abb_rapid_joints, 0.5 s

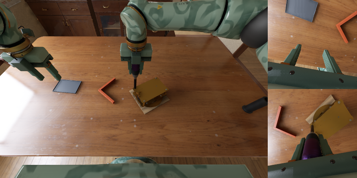R joints 111 12 -99 88 -111 100 -136, 495 -8 202, 0 1 -100, 0 -100 -1, 34. L joints 83 67 -60 115 138 -132 94, 442 337 222, 0 -1 -100, 0 -100 1, 60. Torso joints 269. Base. Head 0 55. Camera 167 0 532, 57 0 -82, 0 -100 0
T_ROB_R: MoveAbsJ [110.6,12.2,-99.0,88.2,-110.8,100.2,-136.0], vmax, fine, tool0;
T_ROB_R: g_MoveTo 34.0;
T_ROB_L: MoveAbsJ [82.8,67.1,-60.4,115.3,137.7,-131.8,94.4], vmax, fine, tool0;
T_ROB_L: g_MoveTo 59.6;
Set_torso [268.8];
Set_base [0.0,0.0,0.0];
Set_head [-0.1,55.0];

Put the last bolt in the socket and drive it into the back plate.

T_ROB_R: MoveAbsJ [113.9,17.0,-98.4,91.8,-109.3,102.7,-138.6], vmax, fine, tool0;
T_ROB_R: g_MoveTo 0.0;
T_ROB_L: MoveAbsJ [83.3,67.1,-60.9,115.6,138.0,-132.3,95.1], vmax, fine, tool0;
Set_base [0.0,-0.1,0.0];
